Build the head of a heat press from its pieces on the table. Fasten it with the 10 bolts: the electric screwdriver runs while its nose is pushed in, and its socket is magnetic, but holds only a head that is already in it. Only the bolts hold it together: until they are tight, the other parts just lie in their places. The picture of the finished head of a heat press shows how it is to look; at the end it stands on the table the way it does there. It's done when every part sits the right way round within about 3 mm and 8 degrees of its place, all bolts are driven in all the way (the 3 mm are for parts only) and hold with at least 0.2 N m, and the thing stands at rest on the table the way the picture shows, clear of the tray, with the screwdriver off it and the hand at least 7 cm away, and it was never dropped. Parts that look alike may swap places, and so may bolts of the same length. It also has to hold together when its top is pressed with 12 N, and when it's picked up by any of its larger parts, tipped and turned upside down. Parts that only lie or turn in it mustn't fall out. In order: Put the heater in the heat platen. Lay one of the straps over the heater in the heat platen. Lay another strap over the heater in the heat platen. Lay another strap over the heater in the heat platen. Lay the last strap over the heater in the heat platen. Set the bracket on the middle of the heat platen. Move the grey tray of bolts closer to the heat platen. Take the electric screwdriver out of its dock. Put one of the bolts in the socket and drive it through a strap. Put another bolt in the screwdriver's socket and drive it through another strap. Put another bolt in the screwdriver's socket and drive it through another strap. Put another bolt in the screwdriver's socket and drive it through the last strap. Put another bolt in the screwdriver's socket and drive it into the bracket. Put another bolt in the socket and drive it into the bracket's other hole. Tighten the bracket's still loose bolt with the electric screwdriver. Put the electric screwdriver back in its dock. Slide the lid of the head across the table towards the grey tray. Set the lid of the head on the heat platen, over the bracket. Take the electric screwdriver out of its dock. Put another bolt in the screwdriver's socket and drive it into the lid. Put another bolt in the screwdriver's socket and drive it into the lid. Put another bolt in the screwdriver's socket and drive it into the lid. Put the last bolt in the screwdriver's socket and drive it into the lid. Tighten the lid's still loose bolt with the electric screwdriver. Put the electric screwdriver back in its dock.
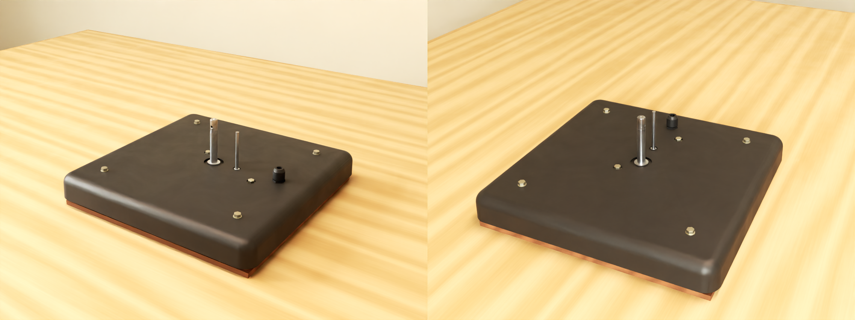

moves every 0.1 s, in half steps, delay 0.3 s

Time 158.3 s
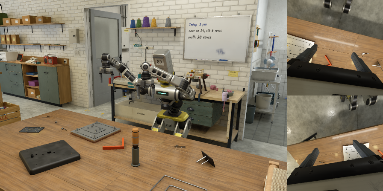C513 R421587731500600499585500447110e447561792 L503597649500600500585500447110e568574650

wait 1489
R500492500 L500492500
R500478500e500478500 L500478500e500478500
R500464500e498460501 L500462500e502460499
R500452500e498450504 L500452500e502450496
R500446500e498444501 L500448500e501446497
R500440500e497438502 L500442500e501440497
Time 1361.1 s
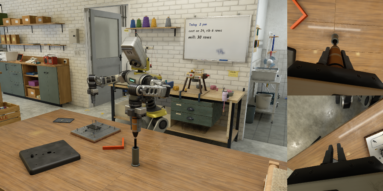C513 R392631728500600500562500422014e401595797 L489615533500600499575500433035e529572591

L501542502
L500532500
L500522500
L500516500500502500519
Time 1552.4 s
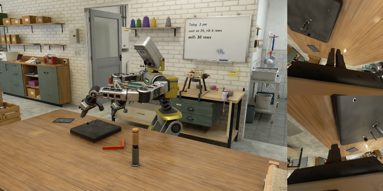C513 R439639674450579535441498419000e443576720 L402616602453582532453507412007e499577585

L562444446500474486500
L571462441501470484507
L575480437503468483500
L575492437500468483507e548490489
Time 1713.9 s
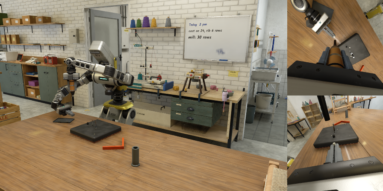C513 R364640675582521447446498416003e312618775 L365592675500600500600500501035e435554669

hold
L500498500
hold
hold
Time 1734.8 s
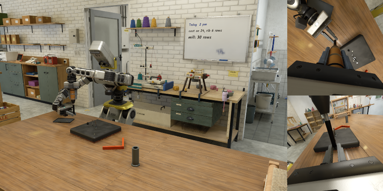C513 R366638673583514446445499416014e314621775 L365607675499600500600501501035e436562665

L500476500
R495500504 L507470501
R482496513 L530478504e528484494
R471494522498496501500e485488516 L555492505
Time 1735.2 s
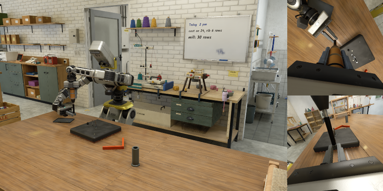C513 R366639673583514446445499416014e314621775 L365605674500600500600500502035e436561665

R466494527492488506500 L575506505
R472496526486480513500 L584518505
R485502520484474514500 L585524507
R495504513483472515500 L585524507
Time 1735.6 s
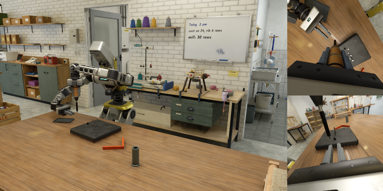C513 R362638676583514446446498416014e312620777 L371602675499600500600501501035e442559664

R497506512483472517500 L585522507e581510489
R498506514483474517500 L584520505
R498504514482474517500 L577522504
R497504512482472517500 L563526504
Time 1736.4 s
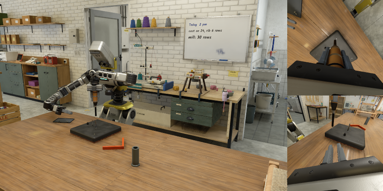C513 R357639684594527479489465407014e312616768 L408613678499600500600501502035e476565658

R494506511483474517500
R493506510483472517500
R492506512483472517500
R494506511483472517504
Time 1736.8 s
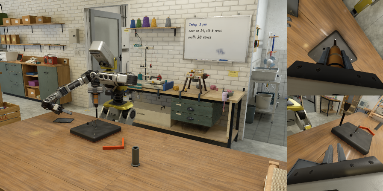C513 R356641687593537494513453412014e313613762 L408616678500600500600500501035e478567658

R492506512483474517500
R492508512481474516500
R492508510481472516497e499480487
R493506510483472517500
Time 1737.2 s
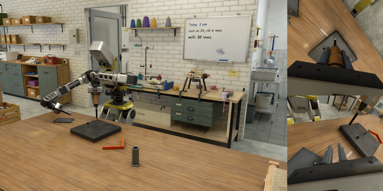C513 R355642689588547506534446423018e314610757 L408616678500600500600500501035e477567658

R491504509483474517500
R490506511483474517500
R492506510483474517500
R493506508483472515500
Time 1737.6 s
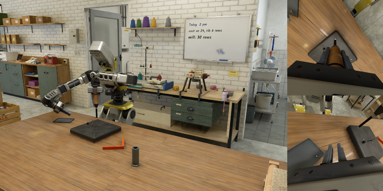C513 R353644692578560517558442442015e314607754 L408616678499600500600501501035e477567658

R490506507483472515500
R491506509482474517500
R489506510482474517500
R488506508483474517500
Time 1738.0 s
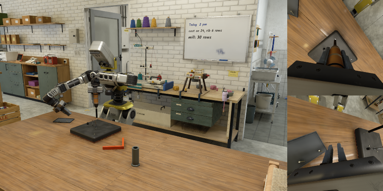C513 R351645694566572524574444464015e314604753 L408616678499600500600501501035e477567658

R490506507483474517500
R491506509483472515500
R490506507483472515500
R489506505483474517500
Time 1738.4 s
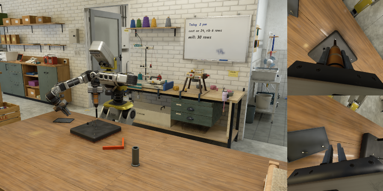C513 R349647696550583525586451488015e313602753 L408616678499600500600501501035e477567658

R490504507483474517500
R492504506483474515500
R492504506483472515500e490486511
R490504507483472517500
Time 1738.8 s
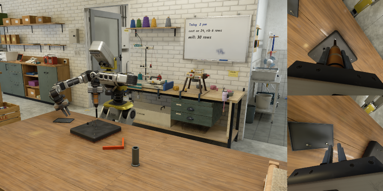C513 R346648697534591522592462513015e312600755 L408616678499600500600501501035e477567658

R489502505482474517500
R491502504483474515500
R490502502483474515500
R490506502483474517500
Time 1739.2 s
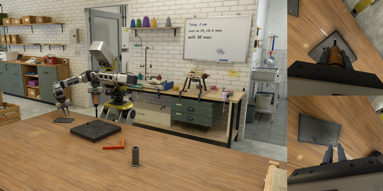C513 R344649698519597515590477536015e309598757 L408616678499600500600501501035e477567658

R491514504485474516500
R492524502485480511500
R494534501492490506500
R498534501
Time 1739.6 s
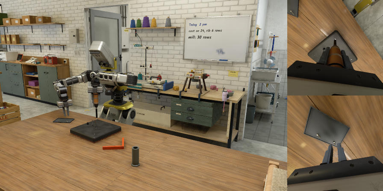C513 R342650699504600504583494556015e307597761 L408616678499600500600501501035e477567658

R502518499
hold
R500500500
hold
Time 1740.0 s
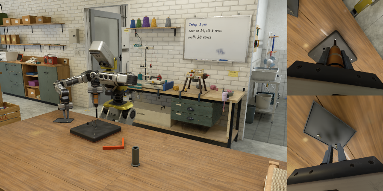C513 R341657699500600499579500562015e307599763 L408616678499600500600501501035e477567658

hold
hold
hold
hold
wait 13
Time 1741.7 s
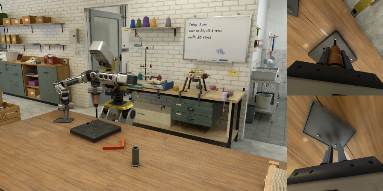C513 R341657699500600499579500562015e307599763 L408616678499600500600501501035e477567658

hold
hold
hold
hold
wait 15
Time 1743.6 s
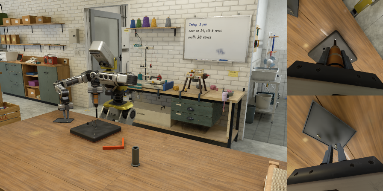C513 R341657699500600499579500562015e307599763 L408616678499600500600501501035e477567658

hold
hold
hold
hold
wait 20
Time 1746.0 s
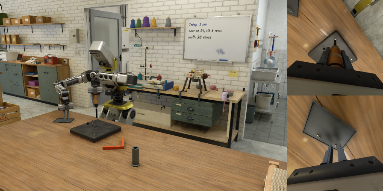C513 R341657699500600499579500562015e307599763 L408616678499600500600501501035e477567658

hold
hold
hold
hold
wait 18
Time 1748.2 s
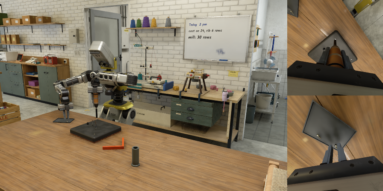C513 R341657699500600499579500562015e307599763 L408616678499600500600501501035e477567658

hold
hold
hold
hold
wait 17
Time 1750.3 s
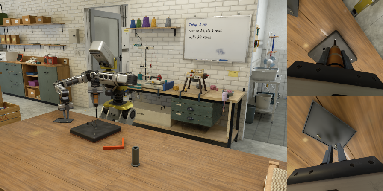C513 R341657699500600499579500562015e307599763 L408616678499600500600501501035e477567658

hold
hold
hold
hold
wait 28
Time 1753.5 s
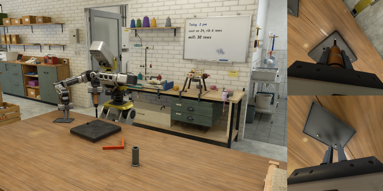C513 R341657699500600499579500562015e307599763 L408616678499600500600501501035e477567658

hold
hold
hold
hold
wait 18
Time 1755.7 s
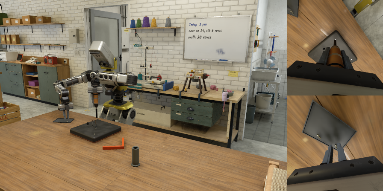C513 R341657699500600499579500562015e307599763 L408616678499600500600501501035e477567658

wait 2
R501506502500506500500 L500504500
R501512502500514500503 L502510499
R499516503500518500500 L502510499
R499518503500518500495 L500508500
R499518503500512500500 L500506500
R500518500 L501506502
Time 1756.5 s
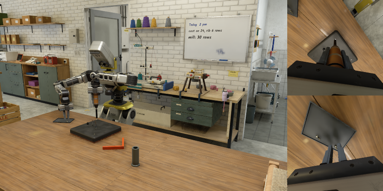C513 R341658699500600499582500558018e307600763 L408617678499600500600501501035e478568658

R500512500500502500500 L503504501
R500504500500500500487 L502502499
R500500500500500500500 L499500498
L497500499
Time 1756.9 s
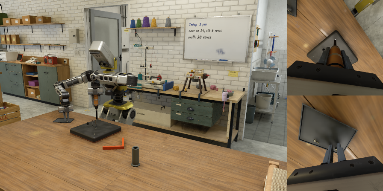C513 R341662700500600499587500550013e308602764 L408619678499600500600501501035e478569658

hold
L502498499
L503498501
L503498503
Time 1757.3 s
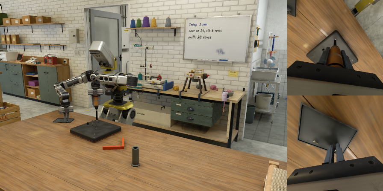C513 R341663700500600499587500550008e308602764 L408620677500600500600500501035e478569658

L502498504
L499498503
L496500502
hold
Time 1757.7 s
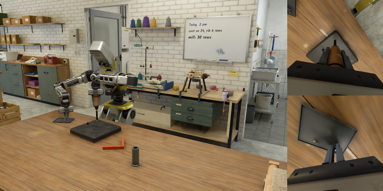C513 R341663700500600499587500550008e308602764 L409620678499600500600501501035e478569658

L497498499
hold
L499498498
L501498497
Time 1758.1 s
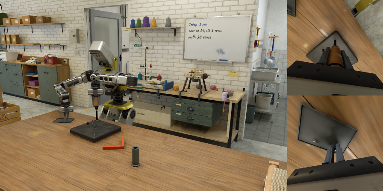C513 R341663700500600499587500550008e308602764 L408620678500600500600500501035e478569658

L502500499
L503502501
hold
hold
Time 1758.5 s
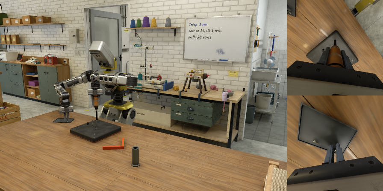C513 R341663700500600499587500550008e308602764 L408620677500600500600500501035e478569658

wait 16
R500498504
R500492515 L498500501
R502490523 L498502501
R501500522 L500504500
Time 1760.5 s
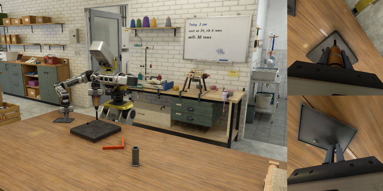C513 R341663700500600499587500550008e308602764 L409621678499600500600501501035e478570658

R500508515500500500514 L500504500
R501506506500500500507 L499500498
R501502502
L501500497
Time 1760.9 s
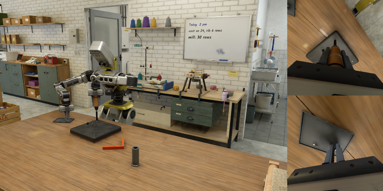C513 R341661703500600499587500550008e306602767 L408621678500600500600500501035e478570657

R500498500 L504502498
R498488501 L504502500
R499478498 L503502503
R507476490 L500502504
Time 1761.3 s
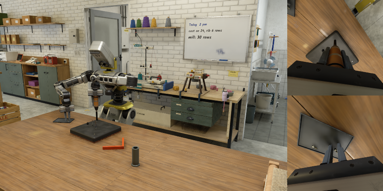C513 R341662704500600499587500550015e306602768 L408622677500600501600500501035e478570657

R511480482 L497502504
R510488480 L496502502
R510496484 L495500498
R507500490 L498500496
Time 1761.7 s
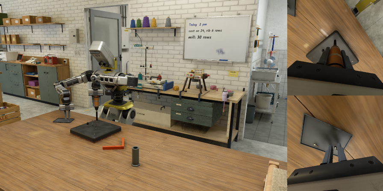C513 R342659704500600499587500550015e306601767 L409622678499600500600501502035e478570657

R503500497 L500502496
L503502497
L506502499
L505502502
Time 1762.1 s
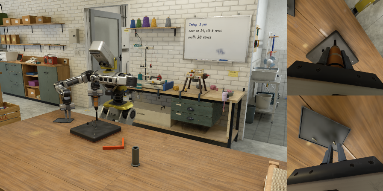C513 R344657700500600499587500550015e308601763 L408622677500600500600500501035e477570657

L503502505
L498502505
L495502504
L494500501
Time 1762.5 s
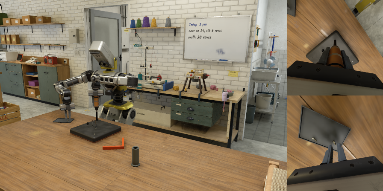C513 R344657700500600499587500550015e308601763 L409622677498600500600502501035e479570658

hold
L499500498
L502502499
hold
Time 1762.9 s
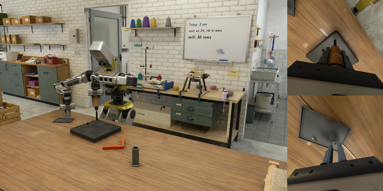C513 R344657700500600499587500550015e308601763 L408622678500600499600500502035e477570657

L500504500
L500506500e503496501
Re499492498 L500508500
L500508500
